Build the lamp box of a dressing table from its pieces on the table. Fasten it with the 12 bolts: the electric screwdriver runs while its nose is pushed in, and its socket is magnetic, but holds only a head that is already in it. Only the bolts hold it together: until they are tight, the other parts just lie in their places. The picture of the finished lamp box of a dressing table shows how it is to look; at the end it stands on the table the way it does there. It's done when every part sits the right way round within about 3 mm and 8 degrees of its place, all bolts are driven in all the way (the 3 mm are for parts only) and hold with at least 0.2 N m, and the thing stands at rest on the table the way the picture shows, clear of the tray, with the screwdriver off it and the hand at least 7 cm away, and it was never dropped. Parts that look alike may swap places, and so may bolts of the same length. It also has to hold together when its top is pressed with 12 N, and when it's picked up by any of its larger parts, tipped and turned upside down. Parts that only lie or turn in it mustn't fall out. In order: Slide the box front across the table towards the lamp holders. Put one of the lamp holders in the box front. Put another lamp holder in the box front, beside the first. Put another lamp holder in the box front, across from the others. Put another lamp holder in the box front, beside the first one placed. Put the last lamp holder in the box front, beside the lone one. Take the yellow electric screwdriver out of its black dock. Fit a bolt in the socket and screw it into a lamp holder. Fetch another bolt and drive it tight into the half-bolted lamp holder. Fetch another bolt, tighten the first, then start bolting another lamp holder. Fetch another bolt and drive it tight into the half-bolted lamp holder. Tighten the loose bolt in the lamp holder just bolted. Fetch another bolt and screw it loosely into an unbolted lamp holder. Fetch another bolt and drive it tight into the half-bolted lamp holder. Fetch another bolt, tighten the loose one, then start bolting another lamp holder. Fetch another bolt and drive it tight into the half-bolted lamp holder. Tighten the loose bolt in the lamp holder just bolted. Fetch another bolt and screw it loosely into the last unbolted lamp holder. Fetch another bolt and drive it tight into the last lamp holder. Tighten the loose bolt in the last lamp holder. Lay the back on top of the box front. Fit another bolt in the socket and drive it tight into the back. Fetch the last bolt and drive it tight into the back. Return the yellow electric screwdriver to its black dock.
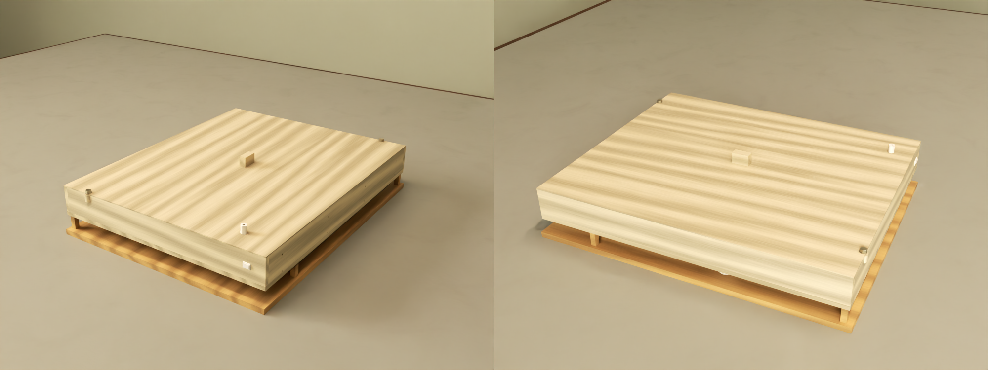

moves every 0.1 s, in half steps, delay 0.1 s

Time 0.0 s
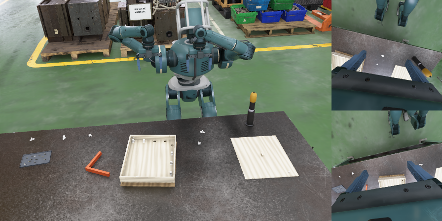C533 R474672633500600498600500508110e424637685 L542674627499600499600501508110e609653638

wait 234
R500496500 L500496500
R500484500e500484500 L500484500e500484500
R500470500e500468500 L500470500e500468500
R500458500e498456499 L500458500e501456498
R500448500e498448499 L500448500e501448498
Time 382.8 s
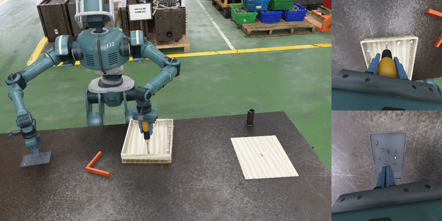C533 R326745540502600501462500592002e293672606 L473712536501600500406501535036e505658603

hold
hold
hold
hold
hold
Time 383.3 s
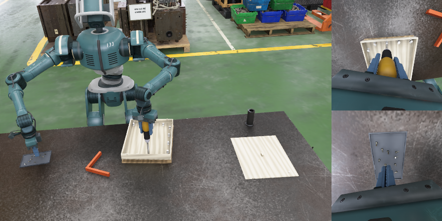C533 R326745540502600501462500592002e293672606 L473712536501600500406501535036e505658603

hold
hold
hold
L498504499
L498506499
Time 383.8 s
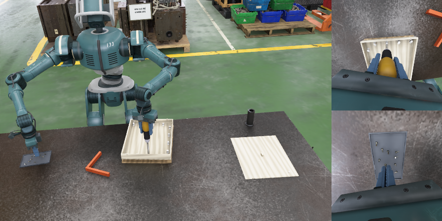C533 R326745540502600501462500592002e293672606 L473712536501600500406501535036e505658603

L498508499
L500512500
L500514500
L500514500
hold
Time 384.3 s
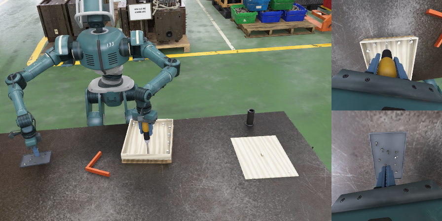C533 R326745540502600501462500592002e293672606 L472713536501600500406501535036e505658603

hold
L500514500
L500508500
hold
hold
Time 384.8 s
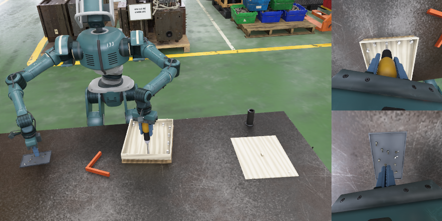C533 R326745540502600501462500592002e293672605 L473713536501600500406501534036e505659603

hold
hold
hold
hold
hold
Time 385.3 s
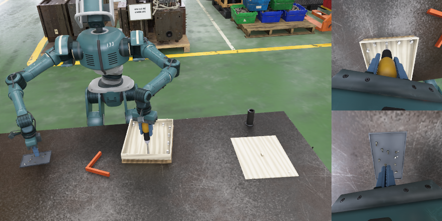C533 R326745540502600501462500592002e293672606 L472713536501600500406501535036e505659603

hold
hold
hold
hold
hold
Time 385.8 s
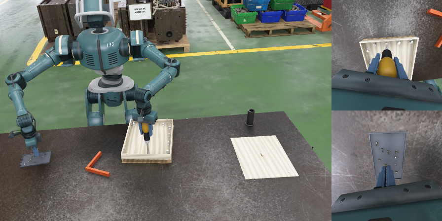C533 R326745540502600501462500592002e293672606 L473713536501600500406501534036e505659603

hold
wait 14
L500504500
L498502499500498500500
L500498500500496500500
L500496500500494500500
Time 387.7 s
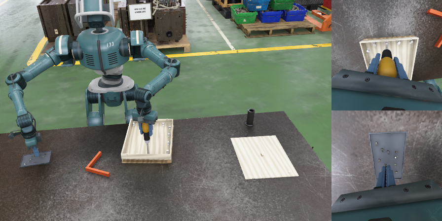C533 R326745540502600501462500592002e293672606 L472713536501600500406501534036e505659603

L500492500
L501488498500498500500
L501486498502498501500
hold
hold
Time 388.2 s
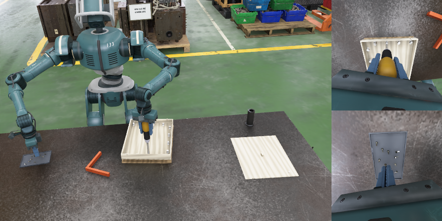C533 R326745540502600501462500592002e293672605 L473711535501600501405501531036e505658603

hold
hold
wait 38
R506498501499494497500 L500492500
R518498505496482491500 L500484500
R536498509493464483500 L499468502
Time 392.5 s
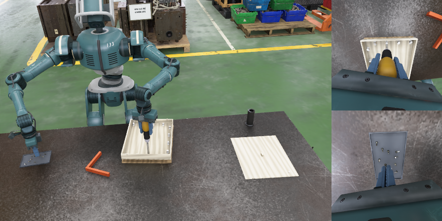C533 R326745540503600501460501592002e293672606 L473711535501600501405501531036e505658603

R555498515488442471500 L499448502
R568496517482428466500 L491440504
R572496517474424464500 L477446510
R576494515467424465500e484508521 L455464517
R577492517461426466500 L433484521498502499500
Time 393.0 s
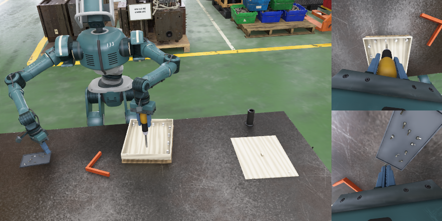C533 R341745544529596495422527557002e289674611 L470699537501600501405500531036e505653603

R578490520458428469500 L419496526
R578488523450432470500 L413498529500502500500
R578488523445434471500 L412500531
R576488523440438471500 L412500531502502501500
R576490523436442471500 L415498530
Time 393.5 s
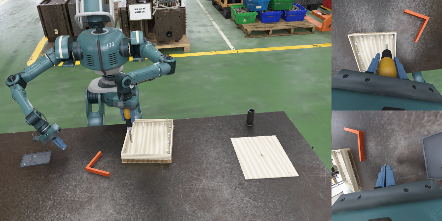C533 R362742550561578488421558482002e287679617 L449697543501600500405501532036e498653599

R575490521432446474500 L415498528500502500500
R575488521427450476500 L414498527
R575486521424456477500 L412498526500502500500
R573488520424462477500 L412498526
R571490519426470477500 L413500525499502502500
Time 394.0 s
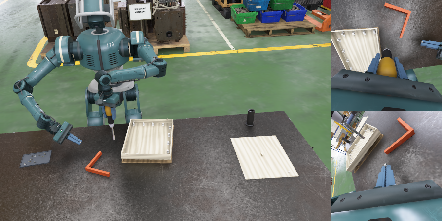C533 R382739556585550482460539417002e291693623 L426697551502600501406501534036e486653593

R568496513439478482500 L421502522
R564504502460488490500 L434506520
R552506495479494496500 L452508514
R537506494 L476508508500502500500
R521504495 L492506503
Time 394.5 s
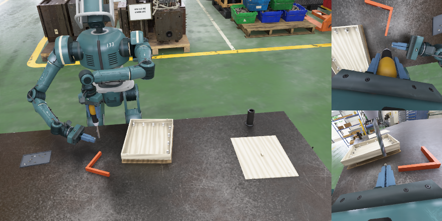C533 R400739559594529480479501402002e304708627 L406699556501600501406501534036e472653590

hold
hold
hold
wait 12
R500500500498500499500
hold
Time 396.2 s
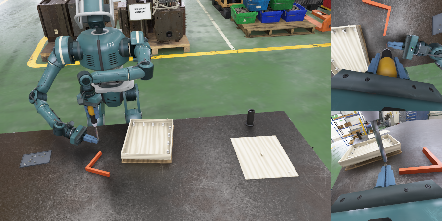C533 R402739558594529480479500402002e305709626 L405700557501600500406501535036e471654590

hold
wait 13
L496498503
L494500503
L494500503
R500498500
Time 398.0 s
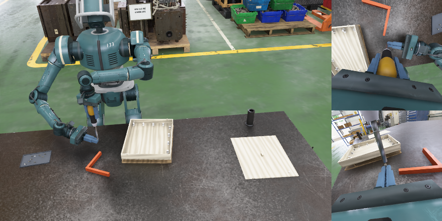C533 R402739558594528480479499402002e306709626 L404700557501600500406501535036e471654590

hold
hold
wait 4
L502500501
L502504501
L500508500
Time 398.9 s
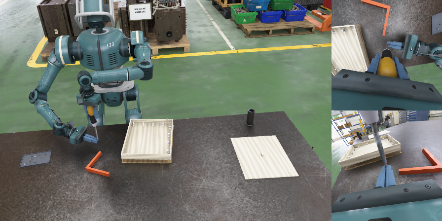C533 R402739558594528480479499402002e305709626 L404701557501600500406501535036e471654590

L500508500
L499510502
R500496500500500500500 L499510502
hold
L500506500
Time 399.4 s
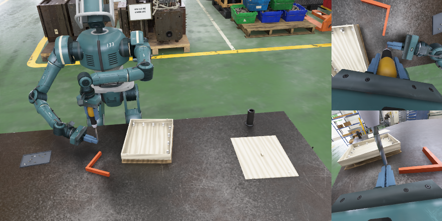C533 R402740558593529480479500402002e305709626 L404702557501600500406501535036e471655590

R502494501
L500508500
hold
hold
hold
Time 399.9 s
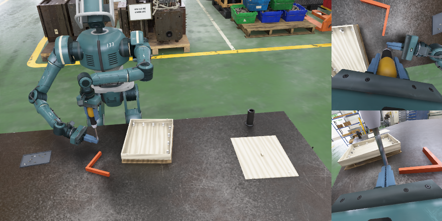C533 R402739558593529480479500402002e305708626 L404703557501600501406500535036e471655590

hold
L502508501
hold
hold
hold
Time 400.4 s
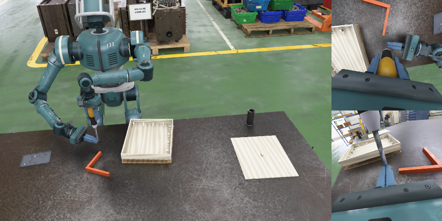C533 R402739558593529480479500402001e305708626 L404703557501600501406501535036e471655590

hold
hold
hold
Le502490501
Re504500502
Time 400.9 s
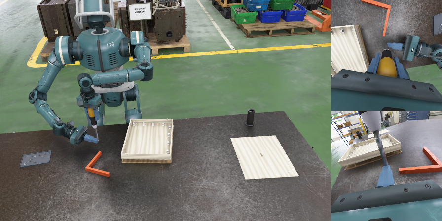C533 R402739558594529480479500402000e305708626 L404703557502600500406502535036e471655590

Le500498500
Re496506498
hold
hold
hold
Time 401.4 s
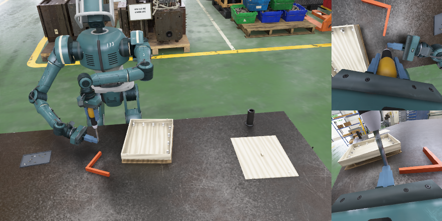C533 R402739558594529480479500402000e305708626 L404703557502600500406502535036e471655590

R500498500
hold
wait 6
R501498498498500499514
R501498498498500499510 L499500502
R502496501501500498500 L496494503
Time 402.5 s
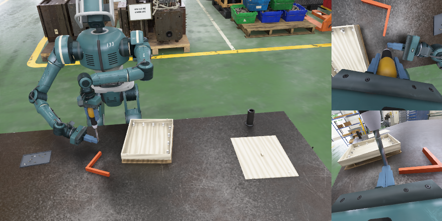C533 R402739558594529480479499402004e305708626 L404703557502600500406502535036e471655590

L497484501
L499474502
L502474501
L501480503
hold
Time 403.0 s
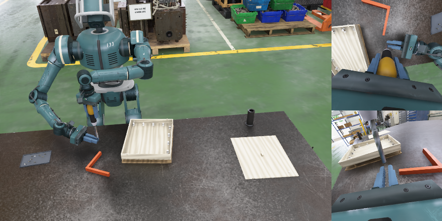C533 R402739558594528480479500402010e306708626 L404699557501600501406501535036e471653590

L500494500
hold
hold
hold
hold
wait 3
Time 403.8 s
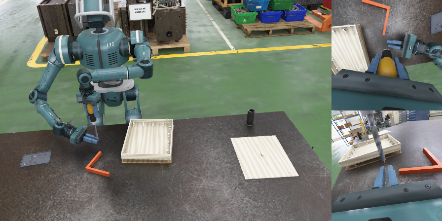C533 R402739558594528480479500402010e306708626 L404698557501600500406501535036e471652590

hold
hold
hold
hold
hold
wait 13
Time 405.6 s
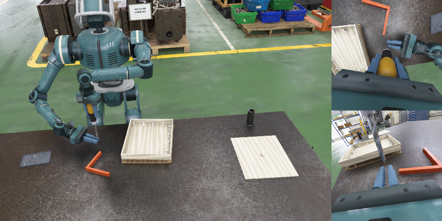C533 R402739558594528480479500402010e306708626 L404698557501600500406501535036e471652590

hold
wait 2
R490498502 L509498505
R475496505500500500503 L522496514
R457494505512504504500 L543498525
R439492500530510507497 L567500535e575498516
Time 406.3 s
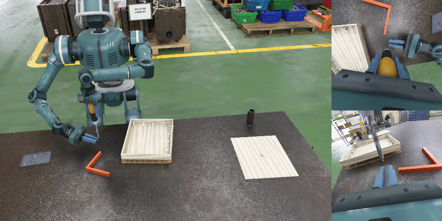C533 R400739558594528480479500402012e304708627 L406698559501600500406501535036e473652590

R428496492550516512500 L583500543
R423504487568524517500 L590498549
R423508483578534520500 L592500552
R422510482579542521500 L594500553
R420512481577548522500 L596498554
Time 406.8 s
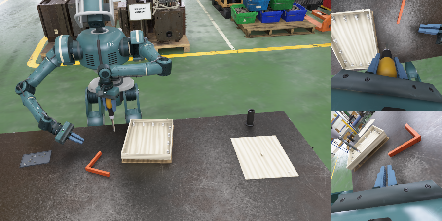C533 R381739556585550483459542419007e291692623 L428698571501600500406501535036e497653598

R420514481573552524500 L598498555
R419514478569556524500 L596498554
R419514478564560524500 L590498551
R420514481560564527500 L589500551
R419512483556568527500 L593502551
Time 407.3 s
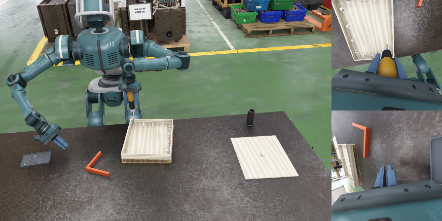C533 R360742550563577488422562487007e286678618 L453698585501600500406501535036e520654617

R420508481551572528500 L591504550
R418506480545576530500 L582508547
R418502480538578531500 L558516537
R417502482533580533500 L532522521
R419502483528580533500 L514520507
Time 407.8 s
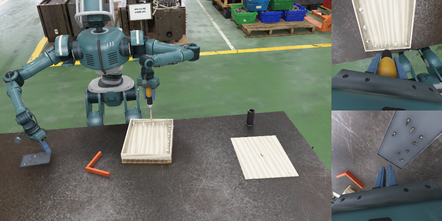C533 R337744544533594494429529564007e287671613 L475701598501600500406501535036e535653643

R422502482522578532500 L504512502
R436502485515564528500 L500504500
R455500490510546521500
R476500494504526513500 L500498500
R492500498
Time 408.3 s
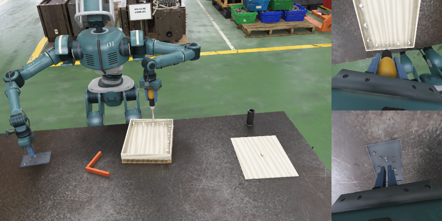C533 R319744540505600500478501598007e291669608 L477704599501600500406501535036e535654645

R498500499499502502500
hold
hold
hold
hold
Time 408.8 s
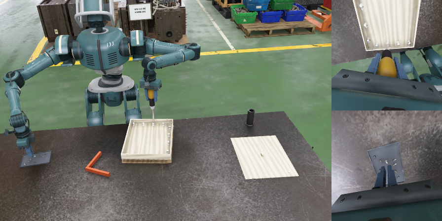C533 R318744540502600500482500598007e291669607 L477704599501600500406501535036e535654645

hold
hold
hold
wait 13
L500500500
L498502499
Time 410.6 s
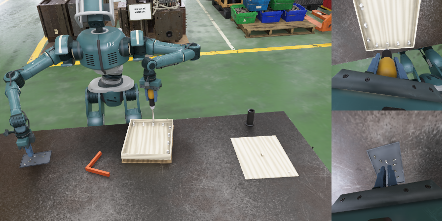C533 R318744540502600500482500598007e291669607 L477704599501600500406501535036e535654645

L496506498
L496508498
L496508498
L496508498
L498508499
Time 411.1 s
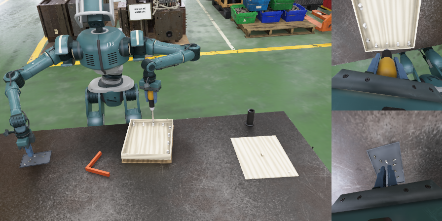C533 R318744540502600500482500598007e291669607 L476706599501600501406501535036e535655645

L500508500
L499508502
L499508502
L497508501
L498506499
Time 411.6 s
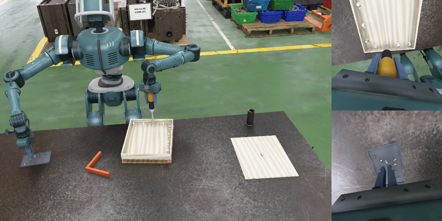C533 R318744540502600500482500598007e291669607 L476709599501600501406501535036e535656644

L498504499
hold
L502498501
hold
L502498501
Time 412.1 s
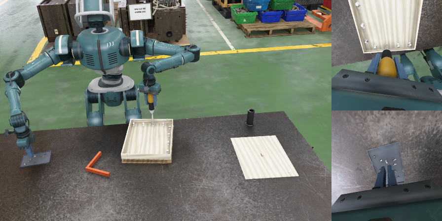C533 R318744540502600500482500598007e291669607 L476710599501600500406501535036e535656644

hold
hold
L497498501
hold
L496498500
hold
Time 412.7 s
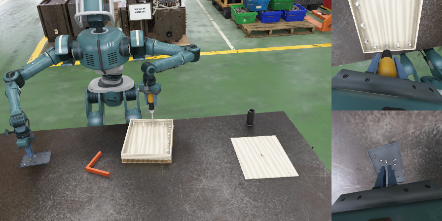C533 R318744540502600500482500598007e291669607 L476710599501600500406501535036e535656644

L501498498
hold
L503498499
L502498501
hold
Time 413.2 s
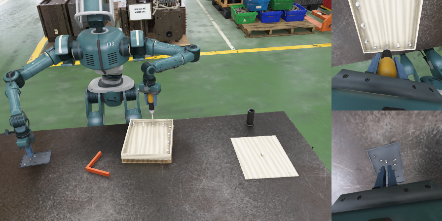C533 R318744540502600500482500598007e291669607 L476710598501600500406501535036e535656644

L499500502
L497500501
L497500501
hold
L498500499
L501500498
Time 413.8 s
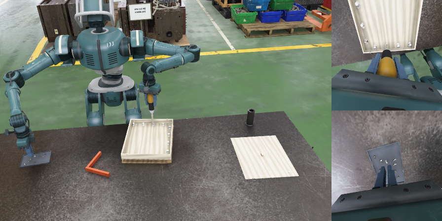C533 R318744540502600500482500598007e291669607 L476711599501600500406501535036e535656644

hold
hold
L500502500
hold
L500504500
L500506500
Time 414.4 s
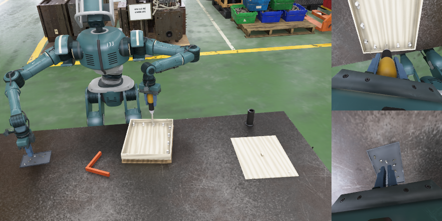C533 R318744540502600500482500598007e291669607 L476711599501600501406501535036e535656644

hold
L500498500
hold
hold
hold
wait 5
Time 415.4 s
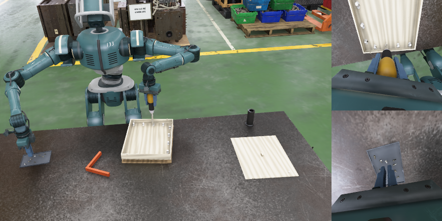C533 R318744540502600500482500598007e291669607 L476711599501600501406501535036e535656644

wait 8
L500498500
L499496497
L499494497
L501494498
L502496501
L500500500
hold
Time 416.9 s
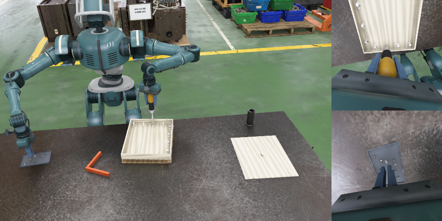C533 R318744540502600500482500598007e291669607 L476710598501600500406501535036e535656644

L503500499
L506500501
L505498503
hold
L497498501
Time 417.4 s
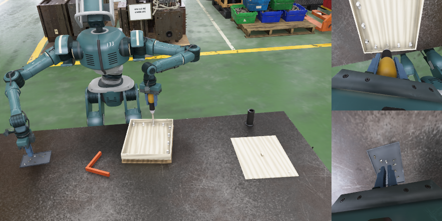C533 R318744540502600500482500598007e291669607 L477711598501600500406501535036e535656645

L496498500
L495498502
L496498500
hold
hold
